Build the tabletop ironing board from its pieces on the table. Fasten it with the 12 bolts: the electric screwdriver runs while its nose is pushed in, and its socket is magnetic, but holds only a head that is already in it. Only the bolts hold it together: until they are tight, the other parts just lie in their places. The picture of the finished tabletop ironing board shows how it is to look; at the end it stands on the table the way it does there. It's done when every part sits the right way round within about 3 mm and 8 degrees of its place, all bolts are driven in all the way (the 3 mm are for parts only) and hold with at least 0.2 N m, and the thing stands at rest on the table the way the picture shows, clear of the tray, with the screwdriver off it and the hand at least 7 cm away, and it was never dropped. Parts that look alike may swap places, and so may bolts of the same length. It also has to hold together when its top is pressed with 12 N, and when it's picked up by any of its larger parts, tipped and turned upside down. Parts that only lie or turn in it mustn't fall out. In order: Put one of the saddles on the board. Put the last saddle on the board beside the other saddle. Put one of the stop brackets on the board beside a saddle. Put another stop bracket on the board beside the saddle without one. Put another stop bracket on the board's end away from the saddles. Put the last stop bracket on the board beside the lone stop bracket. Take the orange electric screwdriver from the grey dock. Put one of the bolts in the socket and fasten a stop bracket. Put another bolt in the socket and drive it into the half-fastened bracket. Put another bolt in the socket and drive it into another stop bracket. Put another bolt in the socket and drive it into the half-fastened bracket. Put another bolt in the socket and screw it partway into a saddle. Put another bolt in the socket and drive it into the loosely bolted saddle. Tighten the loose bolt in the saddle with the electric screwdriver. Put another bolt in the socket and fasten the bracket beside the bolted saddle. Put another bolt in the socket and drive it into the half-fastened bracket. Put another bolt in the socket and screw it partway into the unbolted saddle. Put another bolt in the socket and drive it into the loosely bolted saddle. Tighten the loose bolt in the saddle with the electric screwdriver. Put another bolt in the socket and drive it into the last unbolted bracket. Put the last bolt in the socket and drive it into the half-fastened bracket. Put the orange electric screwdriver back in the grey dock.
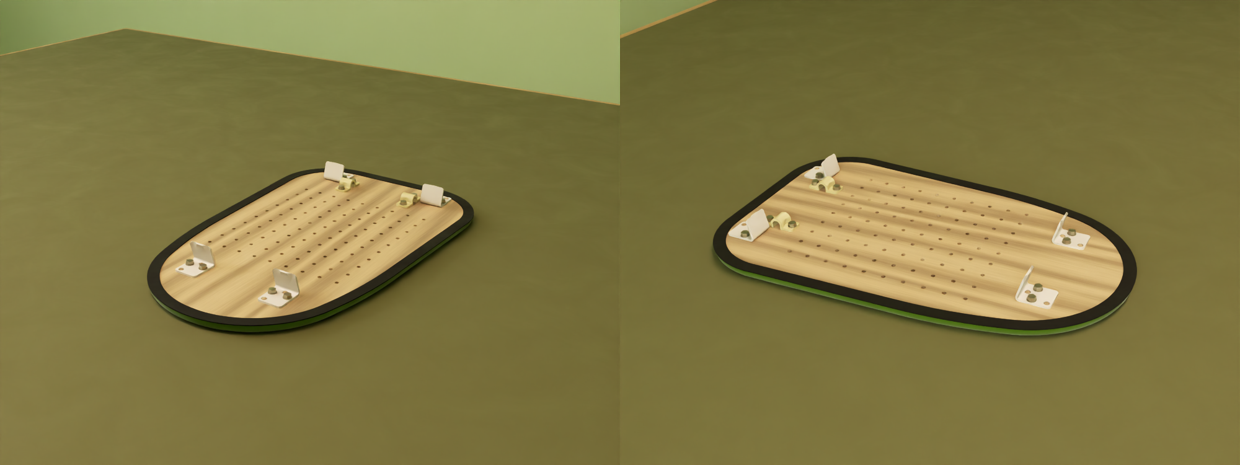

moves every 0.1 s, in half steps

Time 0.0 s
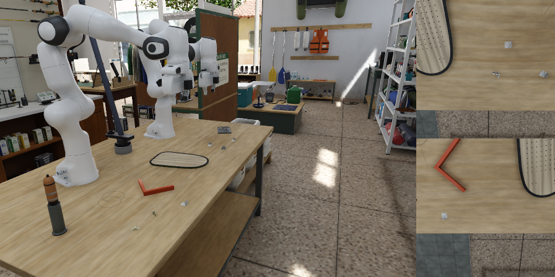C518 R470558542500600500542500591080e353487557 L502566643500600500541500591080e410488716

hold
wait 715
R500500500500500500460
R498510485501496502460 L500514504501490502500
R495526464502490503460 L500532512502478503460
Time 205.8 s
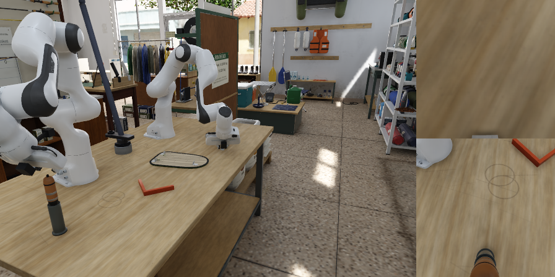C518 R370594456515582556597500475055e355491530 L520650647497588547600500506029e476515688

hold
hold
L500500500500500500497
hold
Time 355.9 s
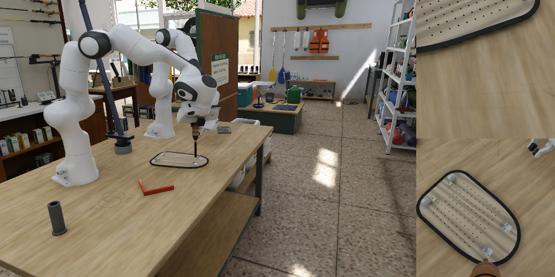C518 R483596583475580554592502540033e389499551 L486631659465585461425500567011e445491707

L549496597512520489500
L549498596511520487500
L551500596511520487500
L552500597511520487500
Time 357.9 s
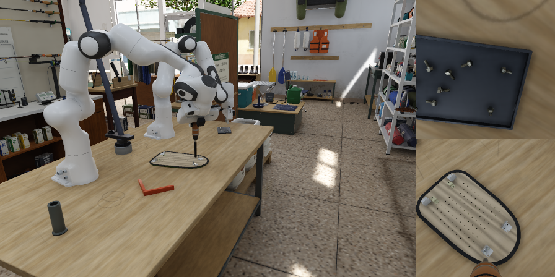C518 R483596583475580554592502540033e389499551 L534641755499600500486500599011e467501733

L503540505501500497500
L503528501
L502514499
hold
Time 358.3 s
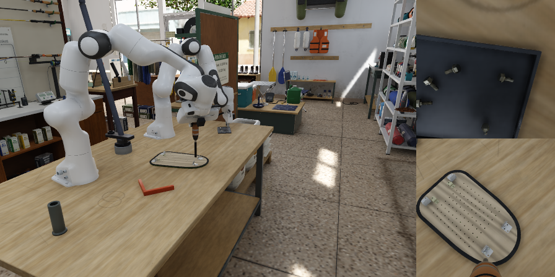C518 R483596583475580554592502540033e389499551 L535647755500600500486500599011e472505735

L500500500
hold
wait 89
L500506500
L501512502500498500500
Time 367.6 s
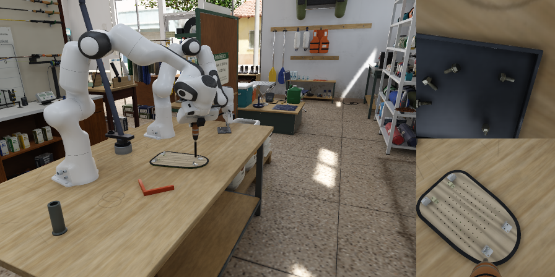C518 R483596583475580554592502540033e389499551 L535648755500600500486500599011e472505735

L501514502
L502510499
L502506499
L500504500
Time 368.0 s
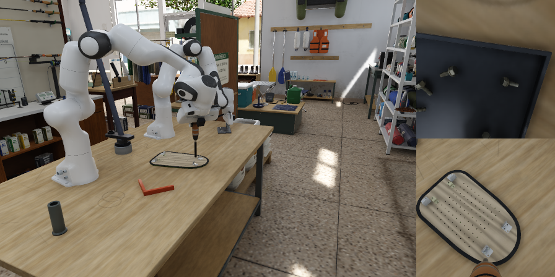C518 R483596583475580554592502540033e389499551 L535650755500600500485500599011e474506735

L500504500
L500504500
L500504500
hold
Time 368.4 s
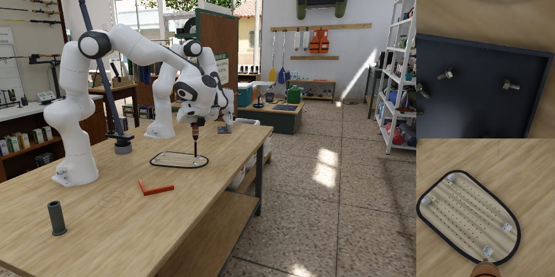C518 R483596583475580554592502540033e389499551 L535650755500600500485500599011e474507735

L500502500
hold
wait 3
L500500500500500500497
hold
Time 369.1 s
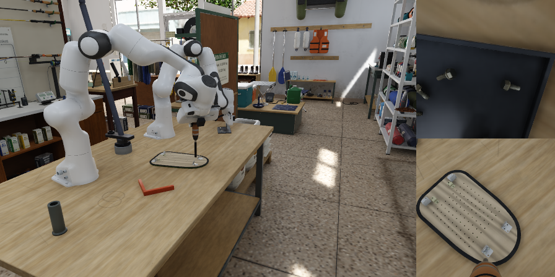C518 R483596583475580554592502540033e389499551 L535651755500600500485500599011e475507735

hold
hold
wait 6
L500498500
L496490500
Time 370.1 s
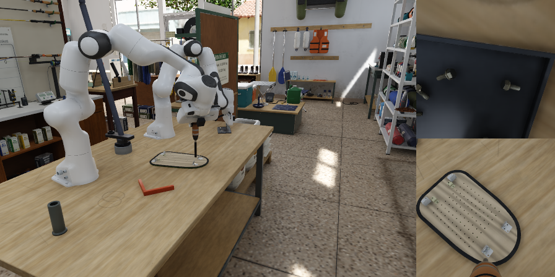C518 R483596583475580554592502540033e389499551 L535651755500600500485500599007e474507735

L493484500
L487492501
L484502500
L489508502
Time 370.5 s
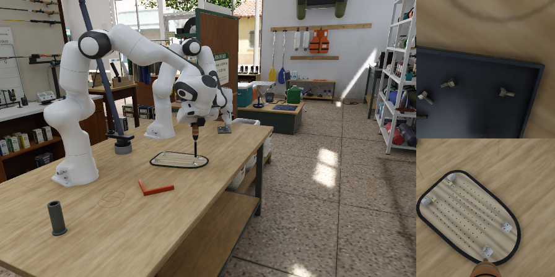C518 R483596583475580554592502540033e389499551 L533649755500600500485500599007e472505735

L497508499
L500508500
L500504500
hold
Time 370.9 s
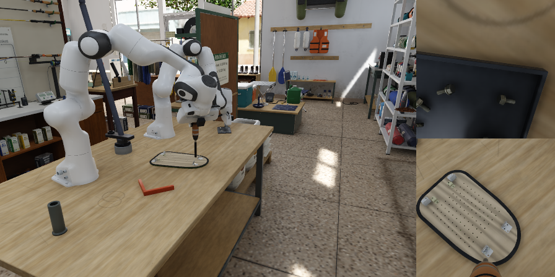C518 R483596583475580554592502540033e389499551 L532650755500600500485500599007e473506735

L500502500500500500505
L500500500
hold
hold
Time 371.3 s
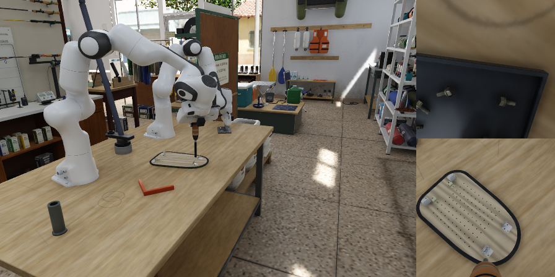C518 R483596583475580554592502540033e389499551 L532651755500600500485500599012e473506736

L500498500
L500492500
L502484499
L507482500
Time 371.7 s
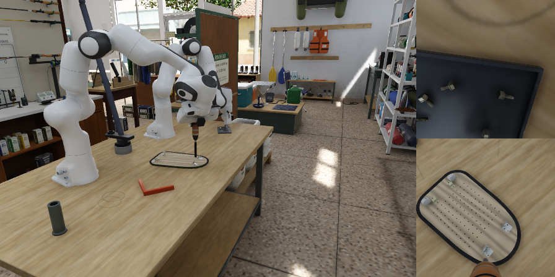C518 R483596583475580554592502540033e389499551 L532648755501600500485500599012e472505735

L510486501
L508492502
hold
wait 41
L500502500500500500497
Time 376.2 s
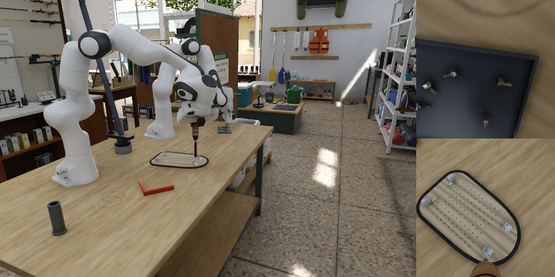C518 R483596583475580554592502540033e389499551 L534647756500600500485500599012e471504735

L500508500500502500500
L500514500500504500509
L500514500500504500500
L500510500
